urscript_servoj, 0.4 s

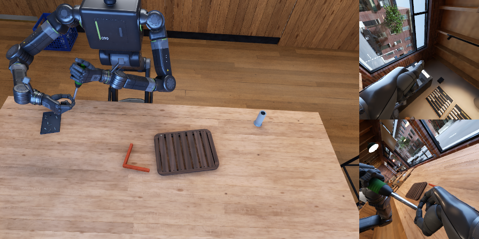R joints 47 51 -47 91 134 -59 10, 445 -124 991, -54 81 -22, 84 53 -10, 0, tips 18 40 106, 19 53 107, 7 45 63, -10 43 56, -22 42 51. L joints 37 13 -43 112 126 -8 8, 404 -102 1193, -29 -85 44, -93 15 -33, 0, tips 66 -94 79, 22 -40 75, 5 -37 73, -11 -32 68, -28 -41 74. Torso joints 284. Base. Camera 1212 330 1881, -61 3 -79, -2 100 6
servoj([0.8249, 0.8880, -0.8211, 1.5846, 2.3473, -1.0364, 0.1807]) # right
rq_move(255) # right
set_thumb([0.018, 0.040, 0.106]) # right
set_index([0.019, 0.053, 0.107]) # right
set_middle([0.007, 0.045, 0.063]) # right
set_ring([-0.010, 0.043, 0.056]) # right
set_little([-0.022, 0.042, 0.051]) # right
servoj([0.6391, 0.2284, -0.7436, 1.9505, 2.2017, -0.1397, 0.1325]) # left
rq_move(255) # left
set_thumb([0.066, -0.094, 0.079]) # left
set_index([0.022, -0.040, 0.075]) # left
set_middle([0.005, -0.037, 0.073]) # left
set_ring([-0.011, -0.032, 0.068]) # left
set_little([-0.028, -0.041, 0.074]) # left
set_torso([0.284])
set_base([0.000, 0.000, 0.0000])

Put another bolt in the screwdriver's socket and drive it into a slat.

servoj([0.8639, 0.8531, -0.8392, 1.5327, 2.3506, -1.1251, 0.1958]) # right
set_thumb([0.019, 0.045, 0.103]) # right
set_index([0.020, 0.048, 0.104]) # right
set_ring([-0.010, 0.042, 0.057]) # right
set_little([-0.021, 0.042, 0.051]) # right
servoj([0.6420, 0.2310, -0.7474, 1.9520, 2.2009, -0.1374, 0.1342]) # left
set_thumb([0.064, -0.095, 0.079]) # left
set_index([0.022, -0.041, 0.069]) # left
set_middle([0.005, -0.039, 0.067]) # left
set_ring([-0.011, -0.034, 0.063]) # left
set_little([-0.028, -0.041, 0.072]) # left
set_base([0.000, 0.000, -0.0001])
